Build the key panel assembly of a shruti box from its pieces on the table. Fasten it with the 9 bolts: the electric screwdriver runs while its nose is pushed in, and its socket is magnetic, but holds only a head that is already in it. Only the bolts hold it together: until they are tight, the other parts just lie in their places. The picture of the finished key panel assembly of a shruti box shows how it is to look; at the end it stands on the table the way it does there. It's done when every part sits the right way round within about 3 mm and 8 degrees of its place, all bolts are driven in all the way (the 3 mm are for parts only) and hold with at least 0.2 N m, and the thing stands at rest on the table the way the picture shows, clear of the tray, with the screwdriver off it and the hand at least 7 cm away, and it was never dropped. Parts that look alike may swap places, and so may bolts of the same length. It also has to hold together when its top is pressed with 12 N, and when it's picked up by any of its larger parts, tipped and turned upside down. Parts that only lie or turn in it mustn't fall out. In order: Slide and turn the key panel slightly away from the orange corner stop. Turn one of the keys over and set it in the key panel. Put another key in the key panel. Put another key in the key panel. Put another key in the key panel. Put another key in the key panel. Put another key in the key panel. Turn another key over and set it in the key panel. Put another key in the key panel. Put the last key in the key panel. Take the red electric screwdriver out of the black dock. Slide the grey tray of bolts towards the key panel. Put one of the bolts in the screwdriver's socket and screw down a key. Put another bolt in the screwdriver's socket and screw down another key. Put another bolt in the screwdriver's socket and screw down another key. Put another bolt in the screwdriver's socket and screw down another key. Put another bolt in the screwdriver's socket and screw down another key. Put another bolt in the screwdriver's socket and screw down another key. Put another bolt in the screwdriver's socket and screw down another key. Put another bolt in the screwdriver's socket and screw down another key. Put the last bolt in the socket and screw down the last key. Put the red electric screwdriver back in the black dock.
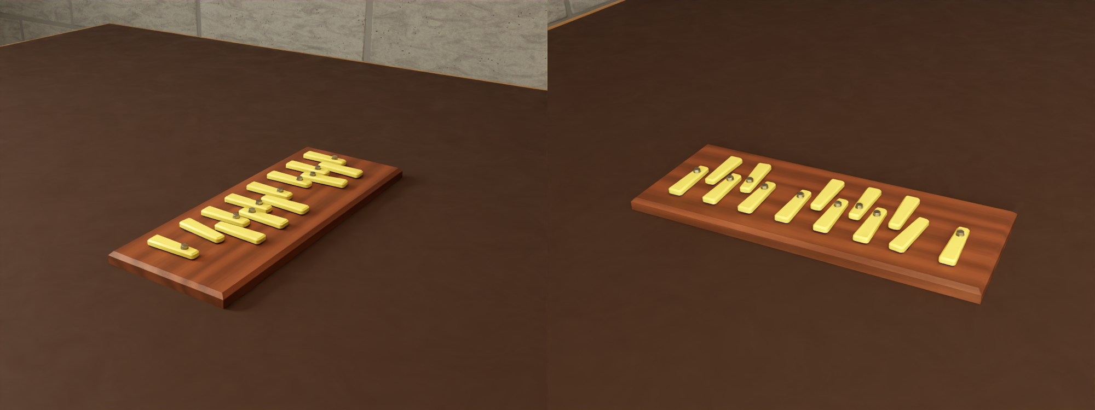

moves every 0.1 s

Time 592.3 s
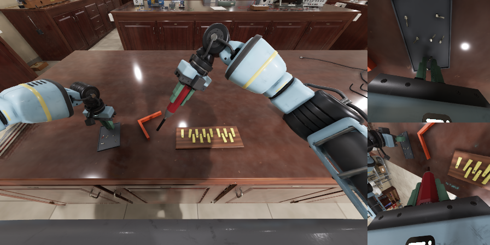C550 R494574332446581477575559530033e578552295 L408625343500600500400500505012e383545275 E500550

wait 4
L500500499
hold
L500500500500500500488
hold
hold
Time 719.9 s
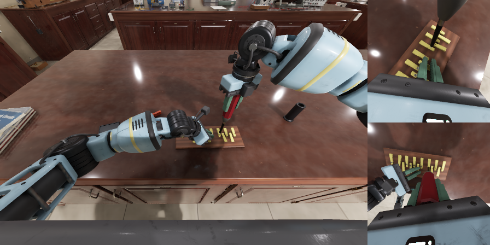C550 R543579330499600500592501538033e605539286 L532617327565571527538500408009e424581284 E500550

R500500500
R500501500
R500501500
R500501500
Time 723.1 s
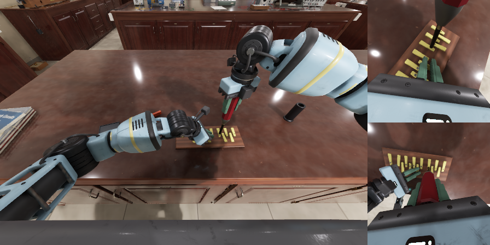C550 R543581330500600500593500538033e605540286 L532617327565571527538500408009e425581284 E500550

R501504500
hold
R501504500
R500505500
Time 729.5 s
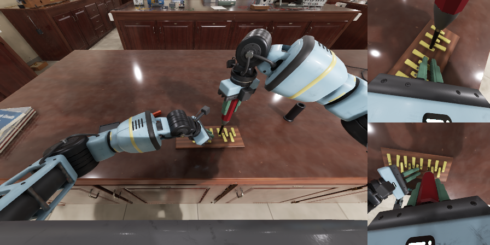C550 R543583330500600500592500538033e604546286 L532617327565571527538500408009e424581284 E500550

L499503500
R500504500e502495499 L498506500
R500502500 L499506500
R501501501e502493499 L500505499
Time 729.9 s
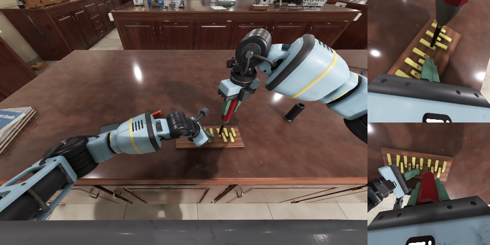C550 R543583330500600500592500538033e604545286 L532619327565571527538501408000e424581283 E500550

R501500501
R501499501
R500498500
R500495500
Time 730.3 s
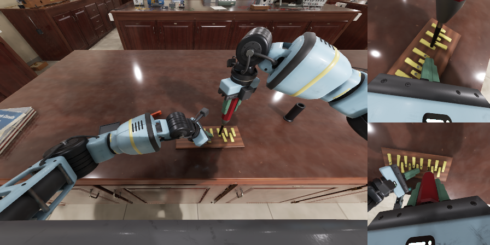C550 R543582331500600500592500538033e604543286 L532619327565570528538501408000e424582283 E500550

R500492500e500492500
R500488500 L500502499
L500496499
R500497500 L498489499499501501500
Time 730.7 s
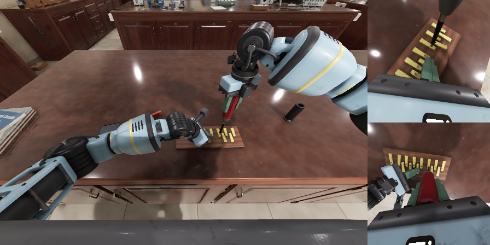C550 R543580331500600500593500538033e604541286 L531619326565571528538501408000e424582283 E500550

L487484500500502503500
L472487499500503507514
R497493499500500501500 L459492498500504509511
R492488500499500503500 L452497497500505511500
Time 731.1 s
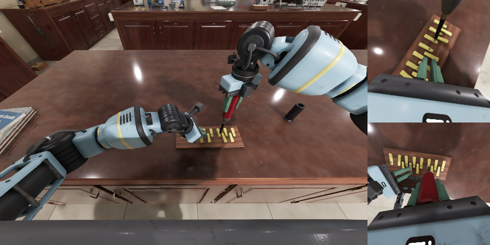C550 R543579330500600500593500538033e604541286 L521613326560576525534504406011e416576284 E500550

R481488501498500507500e491495505 L448500497499505512500
R469492501496500510500 L447501497499506512500
R458494501494500514500 L446501497499506513500
R451495502493500517500 L445501497498506513500
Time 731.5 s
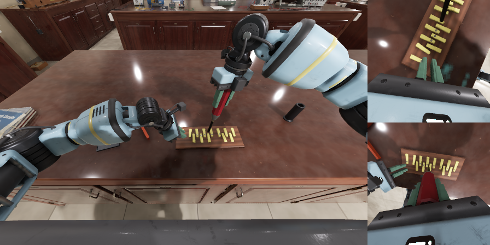C550 R533575331488599495592513538033e598541289 L501613325549585521527508404011e402569282 E500550

R449495502493500517500 L446500497498506512500
R449495501494500517500 L446500497498507512500e473482490
R453495501494500516500 L446500497498507512500
R459496502494500515500 L446500497498507512500
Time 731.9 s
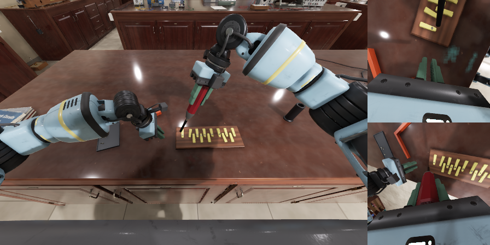C550 R509573331461591484584542534033e587546293 L474613323533594514515509402011e390562277 E500550

R465496502495500512500 L446501497497507512500
R471497501497500510500 L446500497497507512500
R478497500498500508500 L447500497497506512500
R486498501498500506500 L448500497497506511500
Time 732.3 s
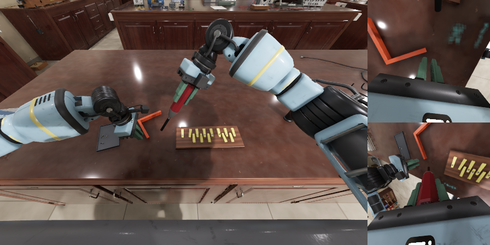C550 R497572332449583479577555532033e580549294 L454613322519598508504507400011e381557270 E500550

R492498501 L449500497496506510500
R498499500 L451501497497506509500e485489487
L455503498497505508500
L460504499498504506500
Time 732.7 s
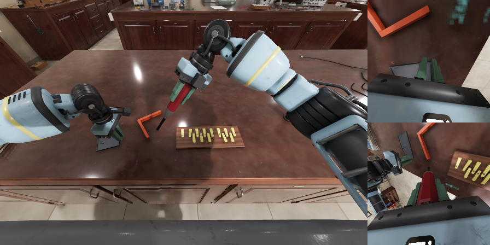C550 R494572332446581478575558531033e578550295 L430613320504600502494502400011e374553264 E500550

L465506499499502504500
L469508498499501503500
R500499500499500501500 L473509499
L477509499
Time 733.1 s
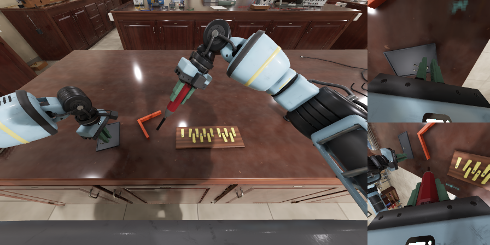C550 R494572332446581478575559531033e578550295 L418616320500600500491500400011e370552259 E500550

L481507499
L485505500
L489504500
L492504499
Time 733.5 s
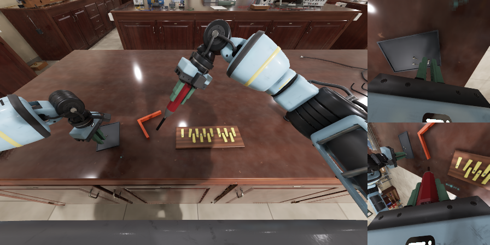C550 R494572332445581477575559531033e578550295 L409619319500600500491500400011e368553256 E500550

hold
hold
hold
hold
L500500500
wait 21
L500503500500498500500
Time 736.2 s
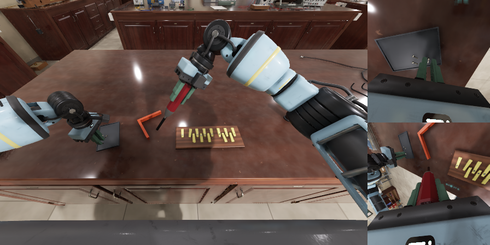C550 R494572332445581477575559531033e578550295 L408620319500600500491500400011e368553255 E500550

L499505501500495500500
L499506501500495500500
L500505500
L501505499
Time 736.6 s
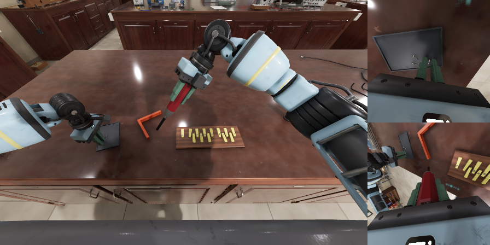C550 R494572332445581477575559531033e578550295 L408622319500600500497500400011e368554255 E500550

L501505499
L500505499
L500504500
L500503500
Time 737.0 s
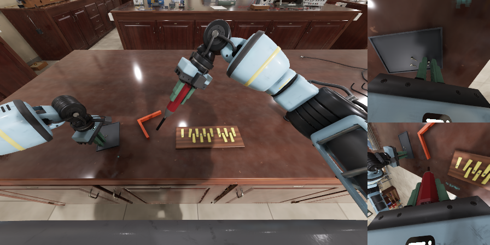C550 R494572332445581477575559531033e578550295 L408624319500600500497500400011e368554255 E500550

L500500500
hold
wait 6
L500500500500500500497
hold
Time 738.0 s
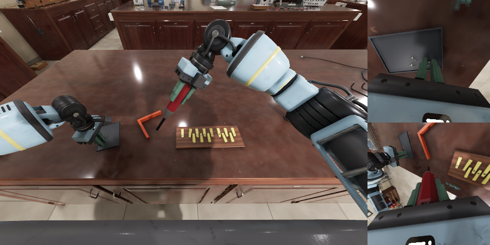C550 R494572332445581477575559531033e578550295 L408624319500600500497500400007e368554255 E500550

hold
L500501500500500500497
hold
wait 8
L502500500
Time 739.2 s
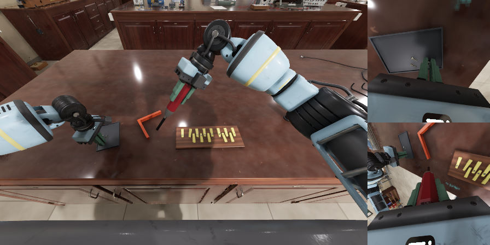C550 R494572332445581477575559531033e578550295 L408624319500600500497500400006e368554255 E500550

L505500500
L507500500
L507500499
L505500499
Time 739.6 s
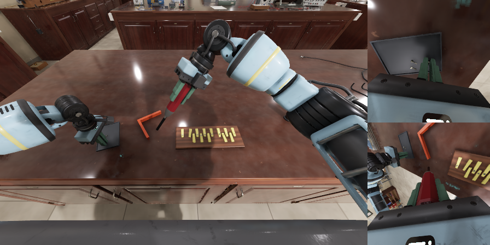C550 R494572332445581477575559531033e578550295 L410624319500600500497500400006e369555256 E500550

L502500500500500500505
hold
hold
L499498500
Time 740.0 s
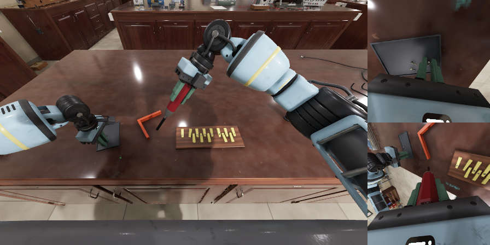C550 R494572332445581477575559531033e578550295 L411624319500600500497500400011e369555257 E500550

L499494500
L498491500
L495492500
L493495500500500500503
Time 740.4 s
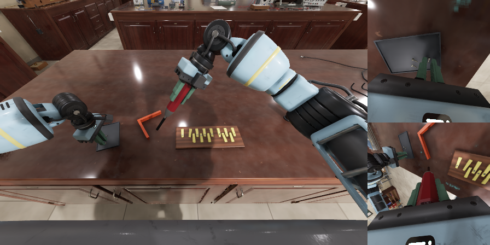C550 R494572332445581477575559531033e578550295 L410621319500600500497500400011e368554256 E500550

L493497500
L495499500500500500497
hold
hold
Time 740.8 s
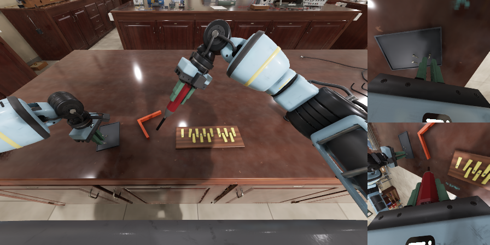C550 R494572332445581477575559531033e578550295 L408620319500600500497500400011e368553255 E500550

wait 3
L500500500500500500503
hold
L500500500500500500497
hold
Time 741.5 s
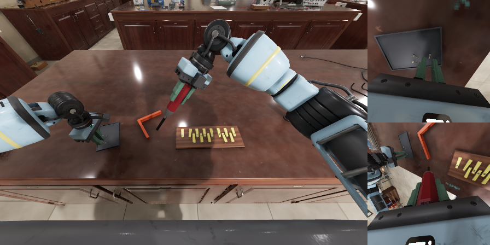C550 R494572332445581477575559531033e578550295 L408620319500600500497500400011e368553255 E500550

hold
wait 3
L500499500500500500503
hold
hold
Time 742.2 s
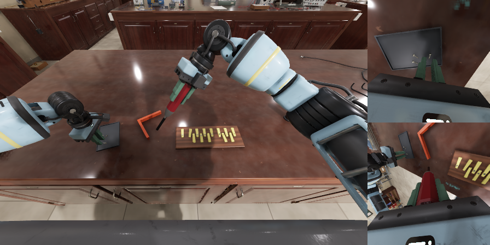C550 R494572332445581477575559531033e578550295 L408620320500600500497500400014e368553255 E500550

L500500499500500500497
hold
hold
L500500500
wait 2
L500500500500500500503
